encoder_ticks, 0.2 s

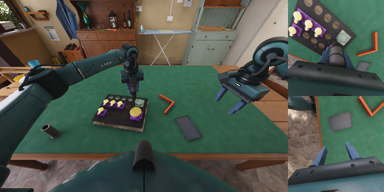R joints 76 74 -61 119 -86 105 -60, 369 -332 243, 0 0 -100, 97 26 0, 60. L joints 85 17 -80 76 -97 97 -107, 527 62 185, 1 1 -100, 26 -97 -1, 35. Torso joints 370. Base. Head 0 44. Camera 111 0 542, 72 0 -70, 0 -100 0
2910,2887,1356,3405,1073,3246,1364,60,3011,2243,1136,2910,940,3152,827,35,370,0,0,2048,2048,2549

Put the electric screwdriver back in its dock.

2911,2886,1356,3404,1072,3247,1363,60,3008,2244,1135,2910,939,3148,826,25,370,0,0,2048,2048,2549
